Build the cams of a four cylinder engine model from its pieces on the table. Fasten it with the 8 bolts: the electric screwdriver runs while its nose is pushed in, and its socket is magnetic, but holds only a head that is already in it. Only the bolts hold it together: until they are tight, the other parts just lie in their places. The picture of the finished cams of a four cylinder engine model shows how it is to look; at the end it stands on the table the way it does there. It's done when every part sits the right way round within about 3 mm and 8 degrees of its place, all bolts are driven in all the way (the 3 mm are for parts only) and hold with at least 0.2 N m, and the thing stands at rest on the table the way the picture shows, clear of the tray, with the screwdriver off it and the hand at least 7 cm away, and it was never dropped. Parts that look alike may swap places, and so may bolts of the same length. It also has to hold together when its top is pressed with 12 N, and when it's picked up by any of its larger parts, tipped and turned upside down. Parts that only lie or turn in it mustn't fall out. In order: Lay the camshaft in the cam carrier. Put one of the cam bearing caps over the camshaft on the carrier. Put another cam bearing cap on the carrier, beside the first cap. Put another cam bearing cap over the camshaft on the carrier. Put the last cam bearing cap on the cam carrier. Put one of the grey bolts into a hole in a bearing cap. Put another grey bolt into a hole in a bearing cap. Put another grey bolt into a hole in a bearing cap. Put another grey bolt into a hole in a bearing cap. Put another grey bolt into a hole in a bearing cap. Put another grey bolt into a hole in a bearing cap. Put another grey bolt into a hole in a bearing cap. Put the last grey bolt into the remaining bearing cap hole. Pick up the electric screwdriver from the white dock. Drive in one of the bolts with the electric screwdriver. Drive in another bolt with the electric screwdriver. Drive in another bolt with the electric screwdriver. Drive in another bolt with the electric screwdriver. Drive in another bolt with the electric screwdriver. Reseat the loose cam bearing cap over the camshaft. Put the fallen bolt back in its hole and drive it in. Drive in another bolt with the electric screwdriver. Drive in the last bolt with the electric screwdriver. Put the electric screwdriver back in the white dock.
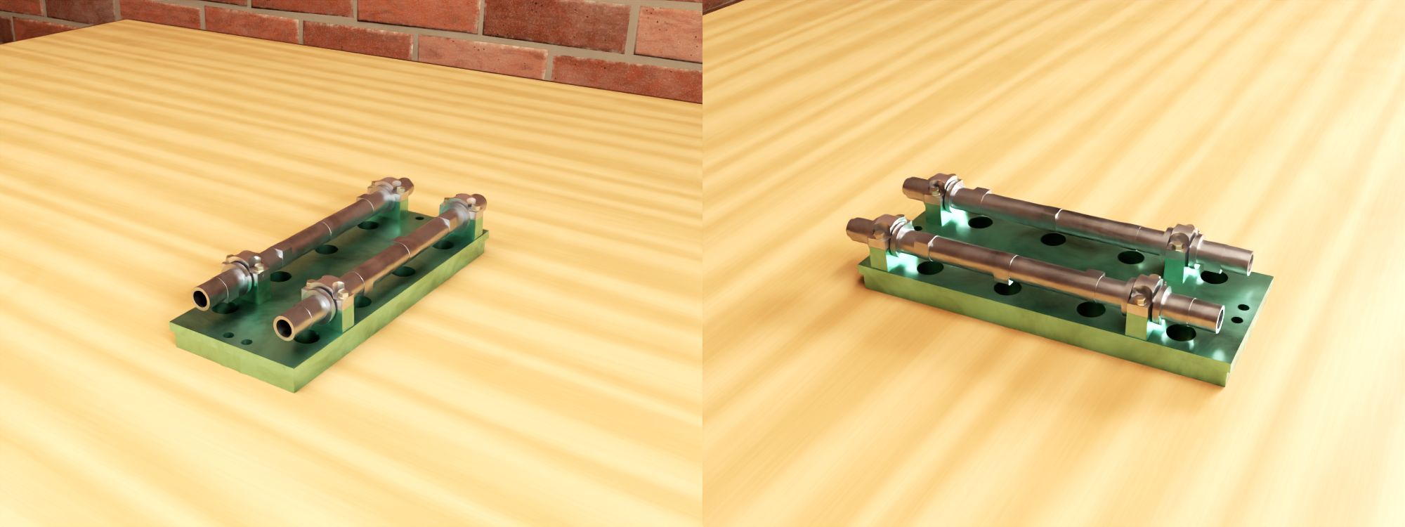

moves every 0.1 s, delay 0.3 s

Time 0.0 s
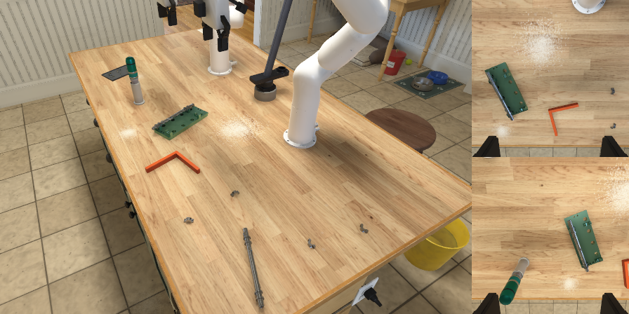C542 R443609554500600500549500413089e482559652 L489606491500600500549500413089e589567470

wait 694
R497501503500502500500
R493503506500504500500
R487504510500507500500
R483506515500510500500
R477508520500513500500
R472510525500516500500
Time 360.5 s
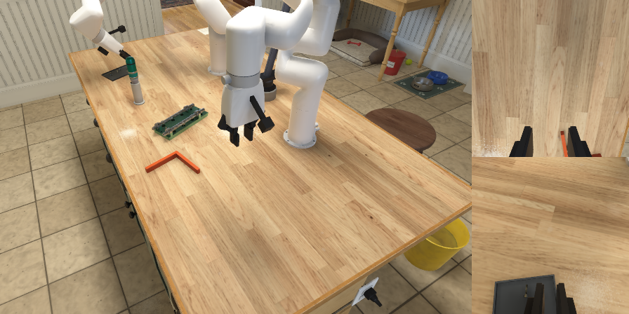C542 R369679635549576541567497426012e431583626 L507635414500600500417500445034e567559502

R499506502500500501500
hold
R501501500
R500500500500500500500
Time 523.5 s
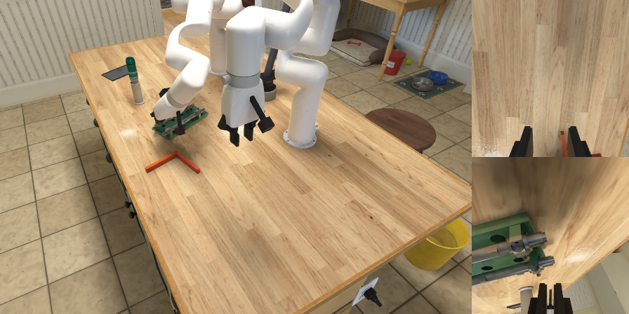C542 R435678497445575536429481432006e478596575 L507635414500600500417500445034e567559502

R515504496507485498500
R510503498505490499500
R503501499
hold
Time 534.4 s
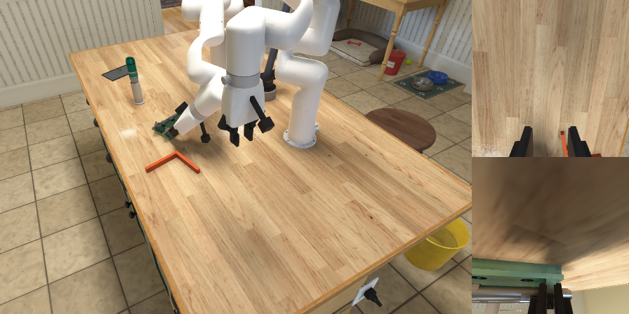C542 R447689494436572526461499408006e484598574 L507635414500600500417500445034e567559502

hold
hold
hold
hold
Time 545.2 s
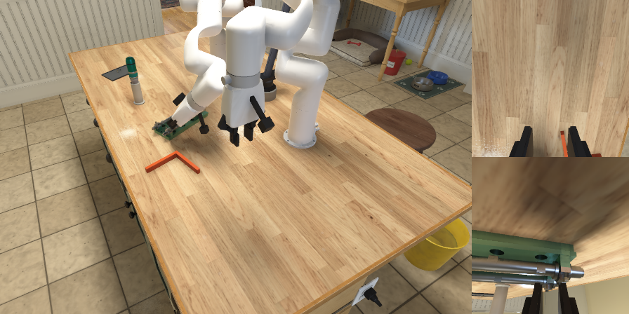C542 R446683498439574528460501408015e482591578 L507635414500600500417500445034e567559502

R493490549500506491500
R493490549501506490503
R494491550501506489503
R493492549499506489503
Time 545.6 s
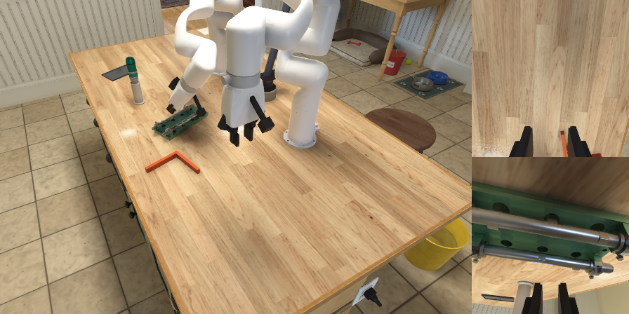C542 R443677518450581532454506411015e478577590 L507635414500600500417500445034e567559502

R493493550499507489496
R492492550499507489495
R492492549498507488500
R492493550497508487500
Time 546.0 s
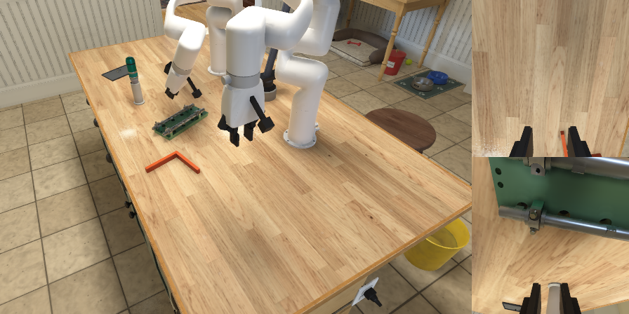C542 R441674540466587535448513415019e477566607 L507635414500600500417500445034e567559502

R491493549496508486500
R490494547495508486500
R488494547494508487500
R487495546493508486500
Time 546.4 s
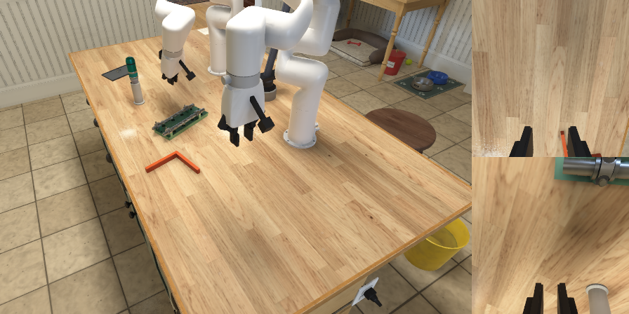C542 R438670562486593534442520421013e479560625 L507635414500600500417500445034e567559502

R484496542492509486500
R481497540491509487503
R478499537490509488503
R475500534490509488503
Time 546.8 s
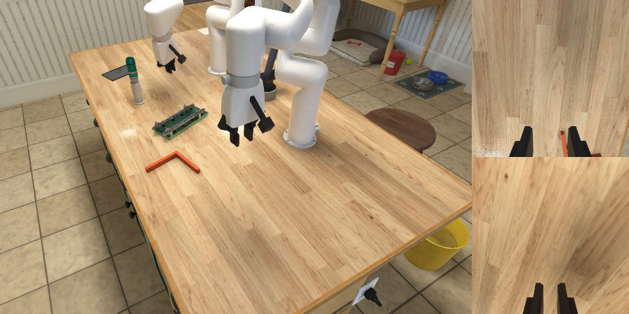C542 R433668582509597524438524425014e485558641 L507635414500600500417500445034e567559502

R471501533489509489495
R467501531488508490500
R465503529488508491500
R461504528487509492500
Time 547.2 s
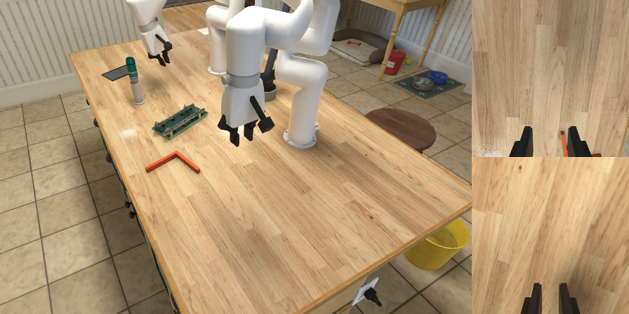C542 R423668598528596506432524430017e486559646 L507635414500600500417500445034e567559502

R461506525487508494500
R459506524488508495500
R457506523488508495500
R457507522488507496500
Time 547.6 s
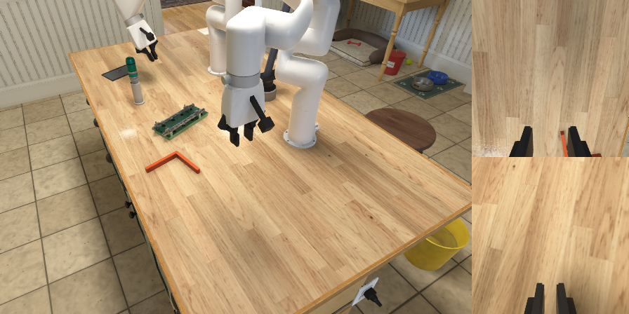C542 R408669610540590483427520435012e476559640 L507635414500600500417500445034e567559502

R457507523489507497500
R456507522489506498500
R457508522490506498500
R456510522490506498500
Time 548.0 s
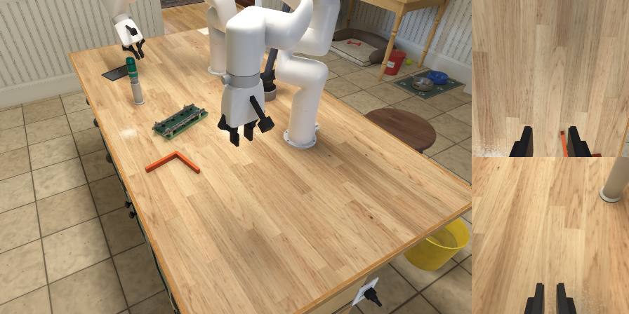C542 R389672621542583463421513440012e456565630 L507635414500600500417500445034e567559502

R458511521490506499500
R460512521491506500500
R463514518492506500500
R470515513493505500500
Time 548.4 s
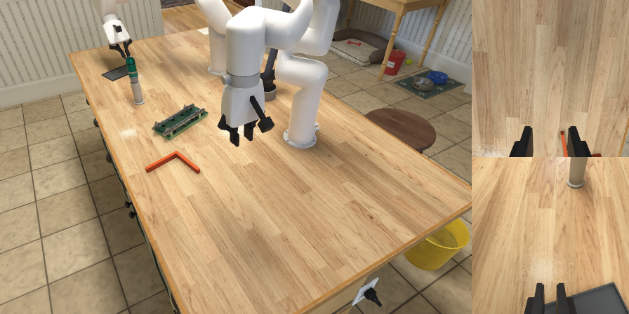C542 R370675631540575447416507446012e435578631 L507635414500600500417500445034e567559502

R478515508495503500500e482529513
R485513504497502500500
R492510500498502500500
R498508499
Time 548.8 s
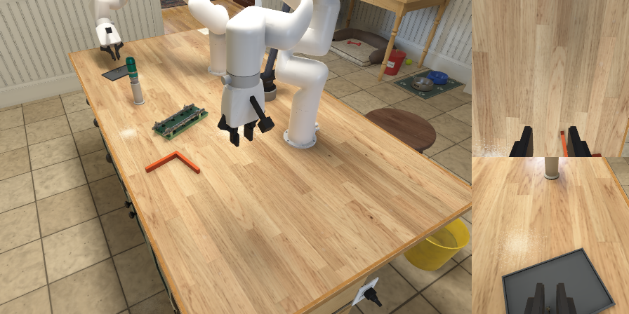C542 R355681638536568436413501452012e422593640 L507635414500600500417500445034e567559502

R500504498
R500502499
hold
hold
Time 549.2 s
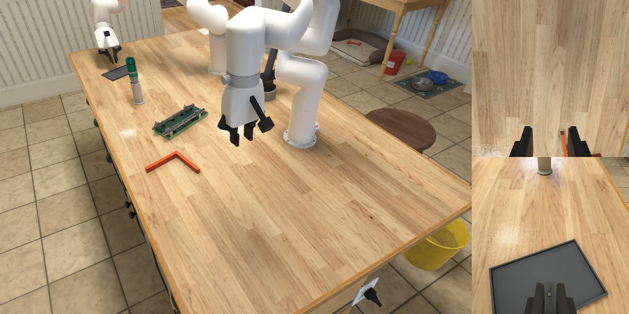C542 R352685639535567434412500453012e418600643 L507635414500600500417500445034e567559502

hold
hold
hold
hold
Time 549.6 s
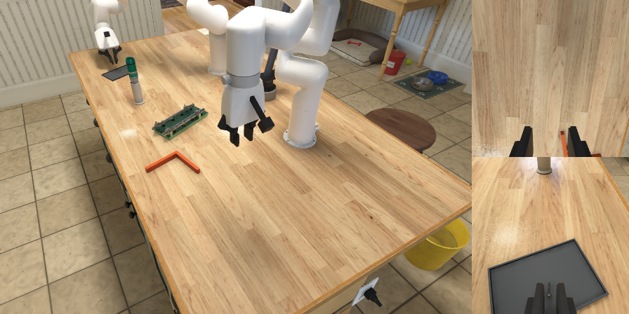C542 R352686638535567434412500453012e418600642 L507635414500600500417500445034e567559502

hold
hold
hold
hold
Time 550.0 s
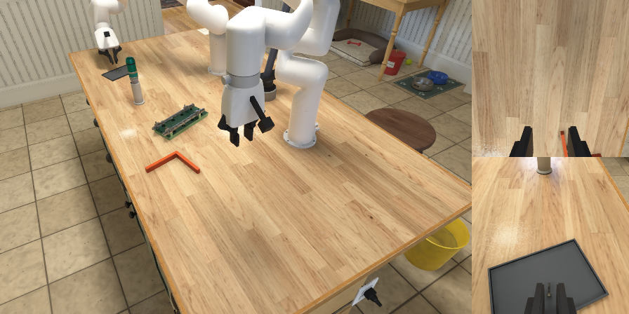C542 R352686638535567434412500453012e418600642 L507635414500600500417500445034e567559502

hold
hold
hold
hold
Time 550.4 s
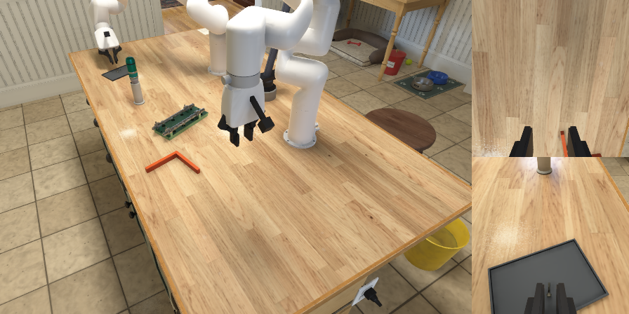C542 R352686638535567434412500453012e418600642 L507635414500600500417500445034e567559502

hold
hold
hold
hold
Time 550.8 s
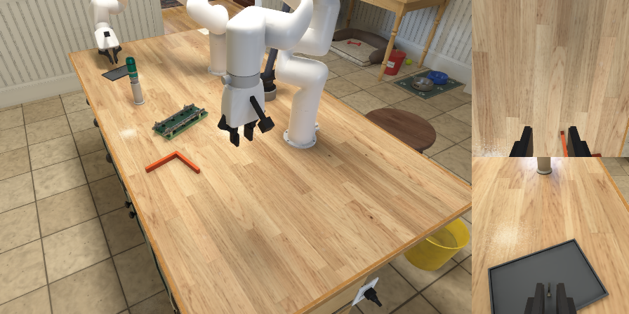C542 R352686638535567434412500453012e418600642 L507635414500600500417500445034e567559502

hold
hold
hold
hold
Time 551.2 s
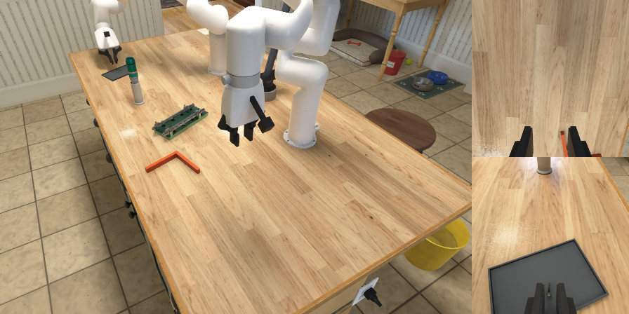C542 R352686638535567434412500453012e418600642 L507635414500600500417500445034e567559502

hold
hold
hold
hold
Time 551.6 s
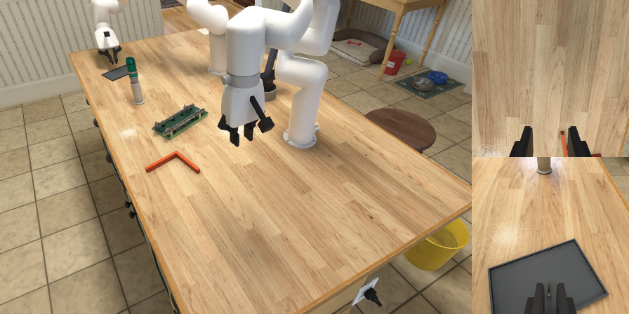C542 R352686638535567434412500453012e418600642 L507635414500600500417500445034e567559502

hold
hold
hold
hold
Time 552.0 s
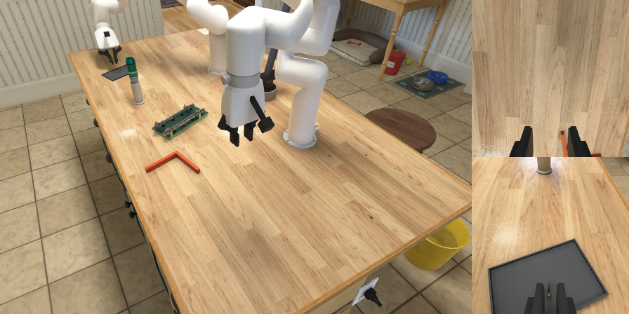C542 R352686638535567434412500453012e418600642 L507635414500600500417500445034e567559502

hold
hold
hold
hold
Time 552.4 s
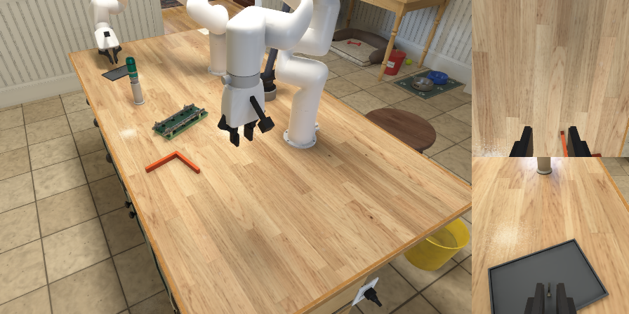C542 R352686638535567434412500453012e418600642 L507635414500600500417500445034e567559502

hold
hold
hold
hold
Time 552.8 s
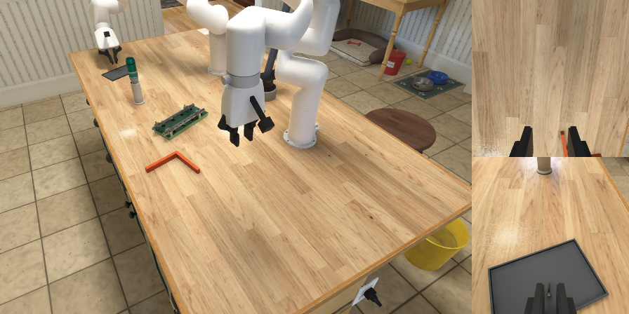C542 R352686638535567434412500453012e418600642 L507635414500600500417500445034e567559502

hold
hold
hold
hold
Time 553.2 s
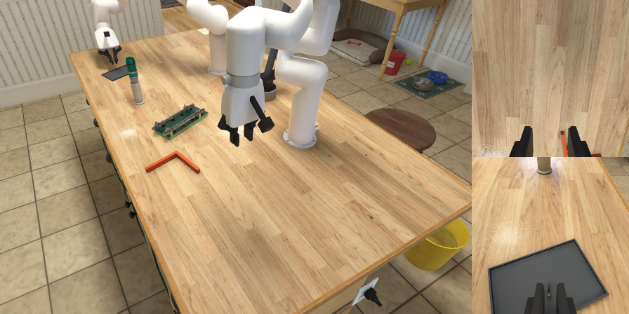C542 R352686638535567434412500453012e418600642 L507635414500600500417500445034e567559502

hold
hold
hold
hold
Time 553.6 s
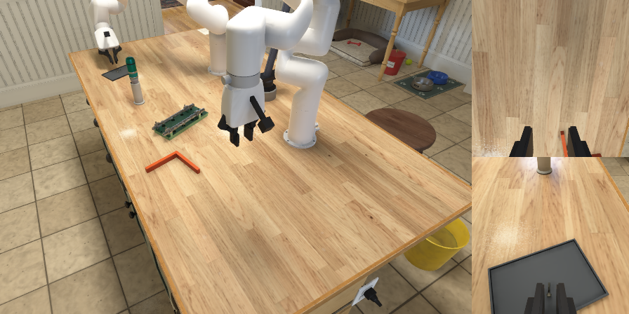C542 R352686638535567434412500453012e418600642 L507635414500600500417500445034e567559502

hold
hold
hold
hold
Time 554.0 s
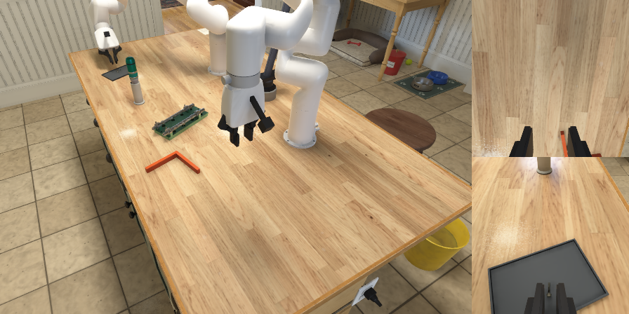C542 R352686638535567434412500453012e418600642 L507635414500600500417500445034e567559502

hold
hold
hold
hold
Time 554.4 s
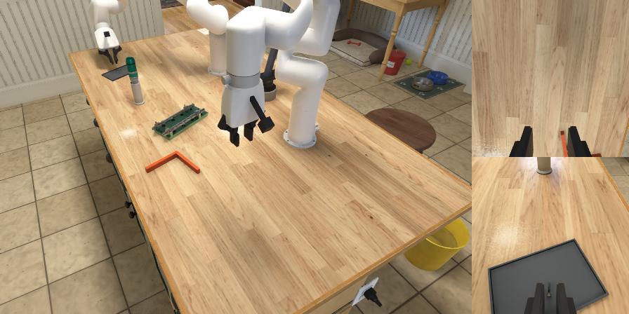C542 R352686638535567434412500453012e418600642 L507635414500600500417500445034e567559502

hold
hold
hold
hold
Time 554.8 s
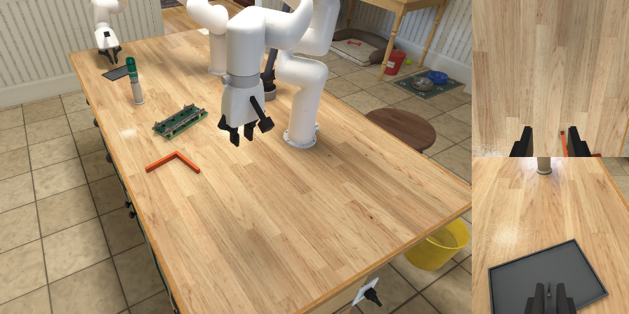C542 R352686638535567434412500453012e418600642 L507635414500600500417500445034e567559502

hold
hold
hold
hold
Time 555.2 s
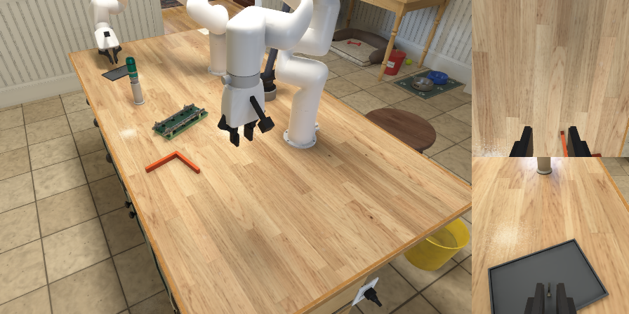C542 R352686638535567434412500453012e418600642 L507635414500600500417500445034e567559502

hold
R501501500
R501502499
R502503497
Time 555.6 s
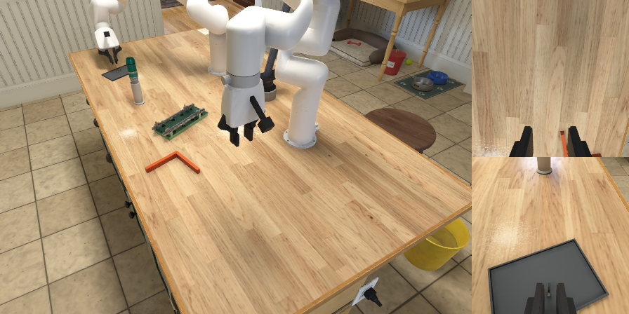C542 R352686638535567434412500453012e418600642 L507635414500600500417500445034e567559502

R503505494
R504507493
R505509493
R504510495
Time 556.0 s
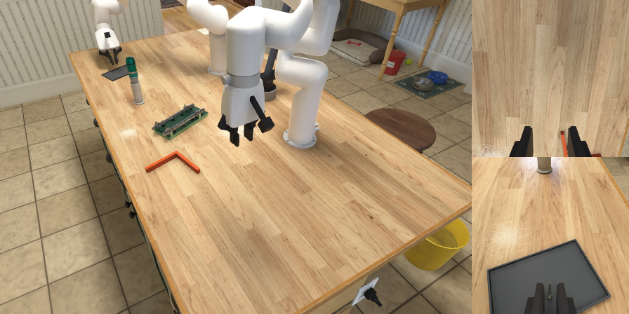C542 R353687637535567434412500453012e418600642 L507635414500600500417500445034e567559502

R503510496
R502508497
R501507499
R500506500
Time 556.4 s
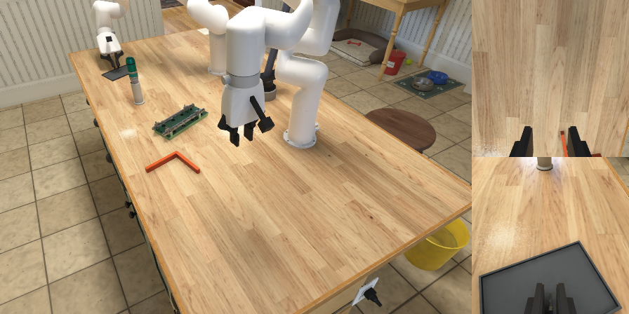C542 R355691635535567434412500453012e419599640 L507635414500600500417500445034e567559502

R500504501
R499502501
R499501501
R499501501
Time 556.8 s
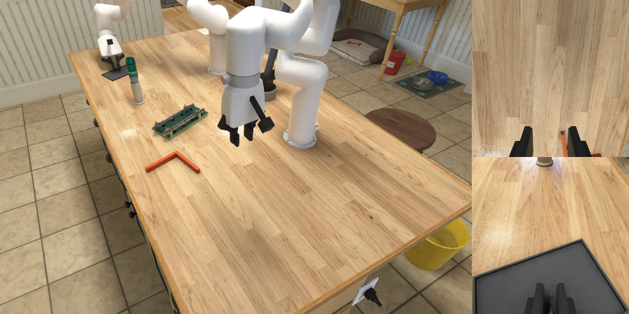C542 R355693634535567434412500453012e418600640 L507635414500600500417500445034e567559502

hold
R499501502
hold
hold
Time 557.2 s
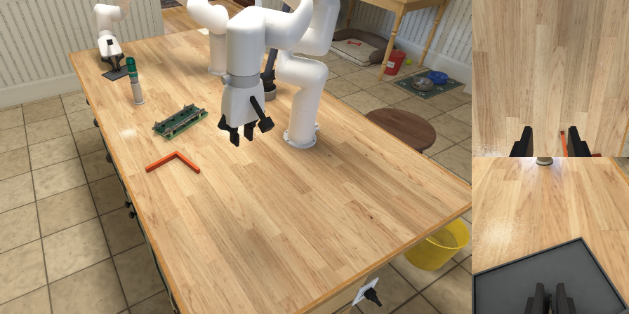C542 R355694634535567434412500453012e418601640 L507635414500600500417500445034e567559502

hold
R500501501500500500494
R500501501500500500494
R500501501500500500494
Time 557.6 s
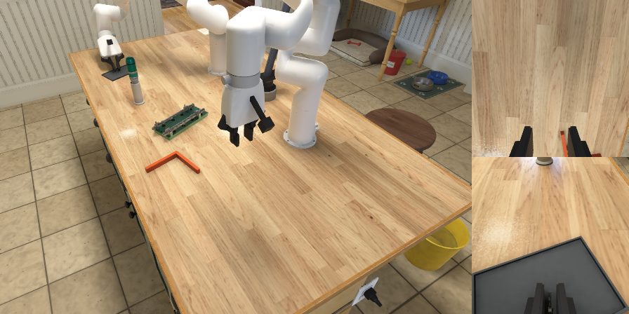C542 R354694635535567434412500453012e418601640 L507635414500600500417500445034e567559502

hold
hold
hold
hold
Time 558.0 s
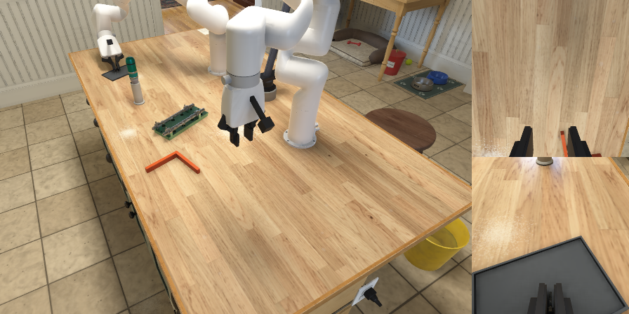C542 R354694635535566434412500453007e418601641 L507635414500600500417500445034e567559502

hold
hold
hold
hold
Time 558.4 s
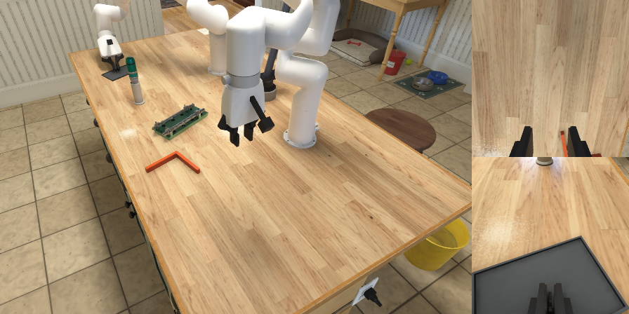C542 R354694635535566434412500453006e417601641 L507635414500600500417500445034e567559502

hold
hold
hold
hold
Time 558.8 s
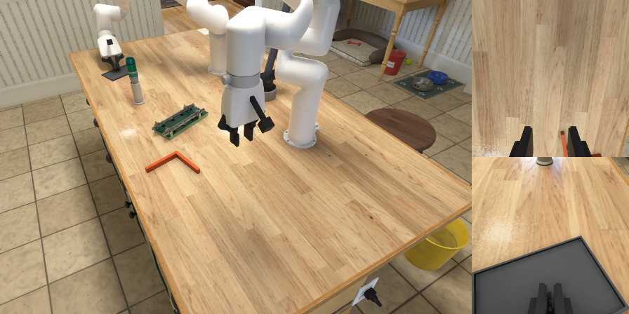C542 R354694635535566434412500453006e417601641 L507635414500600500417500445034e567559502

hold
hold
hold
hold
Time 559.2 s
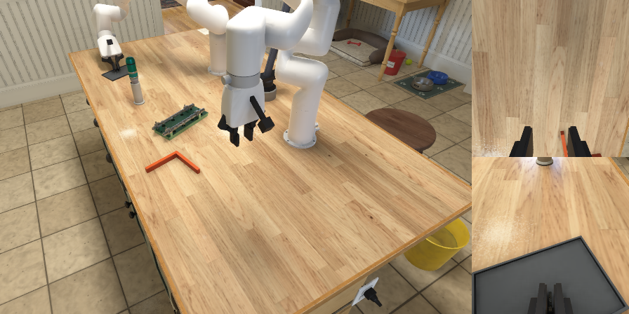C542 R354694635535566434412500453006e417601641 L507635414500600500417500445034e567559502

hold
hold
hold
hold
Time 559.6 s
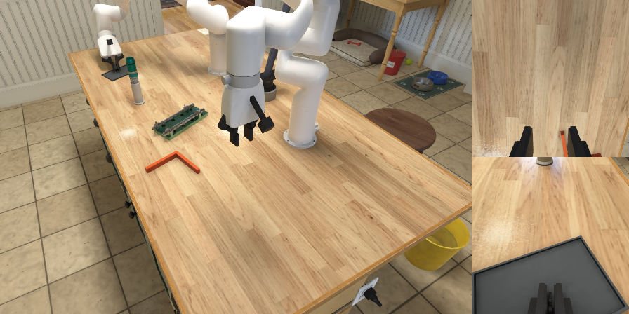C542 R354694635535566434412500453006e417601641 L507635414500600500417500445034e567559502

hold
hold
hold
hold
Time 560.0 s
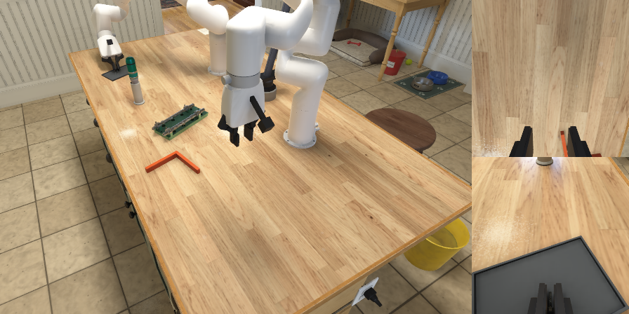C542 R354694635535566434412500453006e417601641 L507635414500600500417500445034e567559502

hold
hold
hold
hold
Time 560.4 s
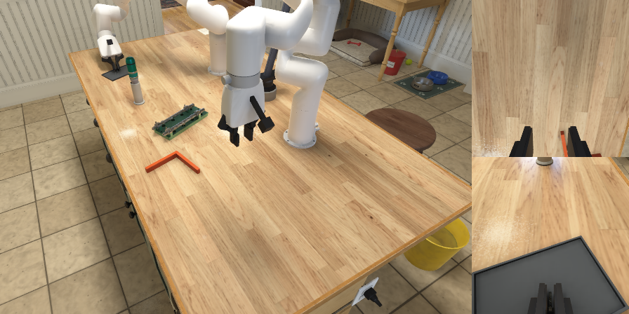C542 R354694635535566434412500453006e417601641 L507635414500600500417500445034e567559502

hold
hold
hold
hold
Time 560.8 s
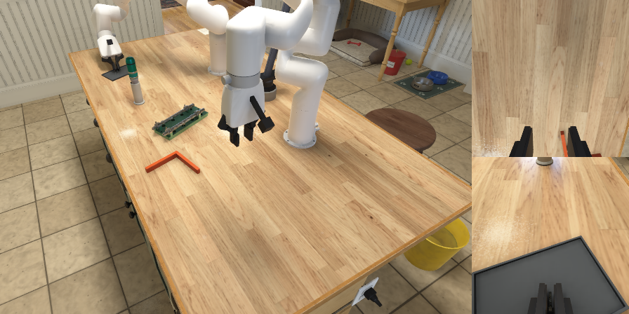C542 R354694635535566434412500453006e417601641 L507635414500600500417500445034e567559502

hold
hold
hold
hold
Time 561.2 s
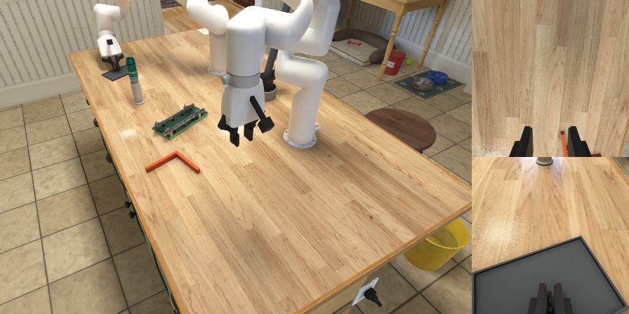C542 R354694635535566434412500453006e417601641 L507635414500600500417500445034e567559502

hold
hold
hold
hold
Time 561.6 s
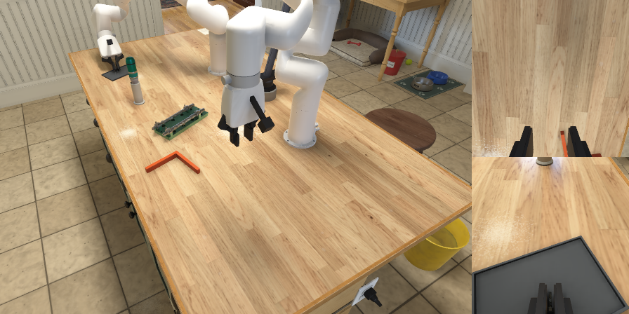C542 R354694635535566434412500453006e417601641 L507635414500600500417500445034e567559502

hold
hold
hold
hold
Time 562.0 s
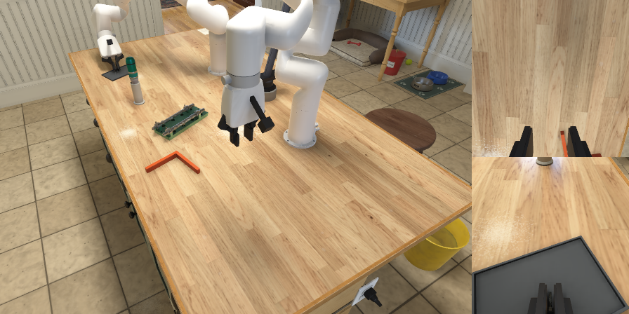C542 R354694635535566434412500453006e417601641 L507635414500600500417500445034e567559502

hold
hold
hold
hold
